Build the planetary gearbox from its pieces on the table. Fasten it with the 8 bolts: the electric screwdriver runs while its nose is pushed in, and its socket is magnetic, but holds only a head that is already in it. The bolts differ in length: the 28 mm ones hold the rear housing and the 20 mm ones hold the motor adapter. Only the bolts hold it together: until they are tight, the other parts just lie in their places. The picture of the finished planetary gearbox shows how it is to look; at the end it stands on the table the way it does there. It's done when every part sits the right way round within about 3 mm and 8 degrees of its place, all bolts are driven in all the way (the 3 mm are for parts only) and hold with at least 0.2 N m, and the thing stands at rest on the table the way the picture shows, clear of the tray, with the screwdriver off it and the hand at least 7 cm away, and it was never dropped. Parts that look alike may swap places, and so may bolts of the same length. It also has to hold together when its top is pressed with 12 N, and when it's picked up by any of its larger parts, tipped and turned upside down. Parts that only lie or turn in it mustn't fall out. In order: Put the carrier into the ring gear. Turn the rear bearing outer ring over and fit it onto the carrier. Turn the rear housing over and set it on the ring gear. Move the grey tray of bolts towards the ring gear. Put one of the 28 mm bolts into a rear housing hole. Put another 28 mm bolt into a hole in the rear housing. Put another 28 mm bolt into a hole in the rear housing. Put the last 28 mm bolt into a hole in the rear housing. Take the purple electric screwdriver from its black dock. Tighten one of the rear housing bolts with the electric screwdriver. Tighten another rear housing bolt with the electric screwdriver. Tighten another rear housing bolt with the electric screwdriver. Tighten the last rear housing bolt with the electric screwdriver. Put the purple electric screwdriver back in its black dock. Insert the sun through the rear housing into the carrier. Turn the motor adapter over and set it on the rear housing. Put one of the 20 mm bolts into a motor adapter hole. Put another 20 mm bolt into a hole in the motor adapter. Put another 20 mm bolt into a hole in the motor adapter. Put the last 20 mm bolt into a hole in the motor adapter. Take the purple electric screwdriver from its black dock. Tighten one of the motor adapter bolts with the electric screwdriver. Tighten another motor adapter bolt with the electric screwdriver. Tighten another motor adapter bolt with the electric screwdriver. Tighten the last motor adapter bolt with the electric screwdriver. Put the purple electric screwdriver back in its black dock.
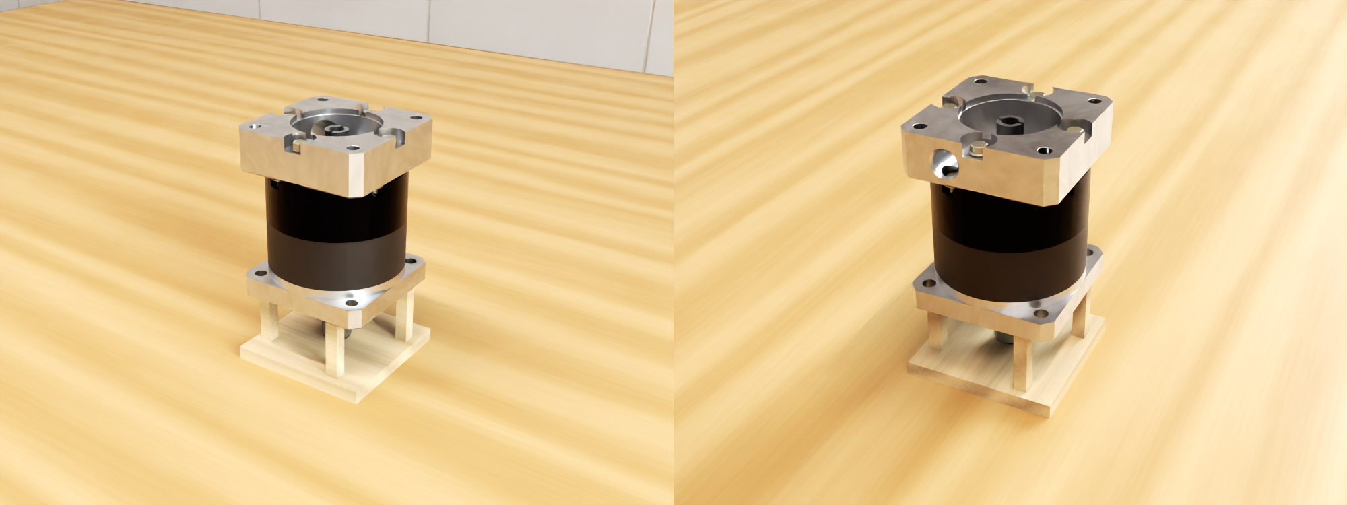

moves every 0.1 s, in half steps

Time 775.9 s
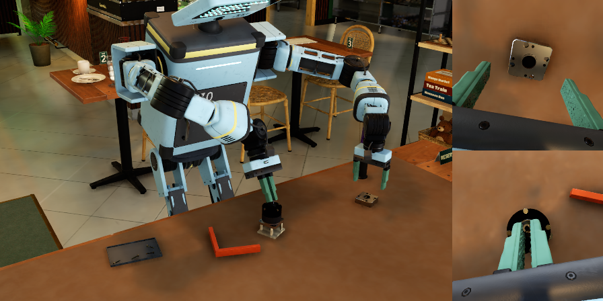C524 R532687585525585453416494445009e463602574 L618698630501600500423500564088e615619703

R499502502500536500500e528510515
R500502500500534500500
R500502500500534500500
R500502500501534498500
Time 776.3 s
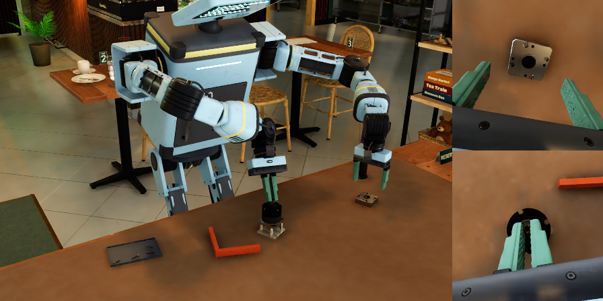C524 R532687585511584447405494470009e468604577 L618698630501600500423500564088e615619703

R500502500501534498500
R500502500500534500500
R500502500500534500500e519510514
R500502500501534498500
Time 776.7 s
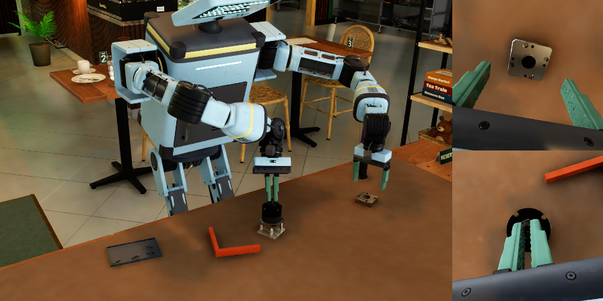C524 R532687585498584446400494495009e473608580 L618698630501600500423500564088e615619703

R499502502501522498500
R499504502500504500500
R500506500
R498506499500502500500
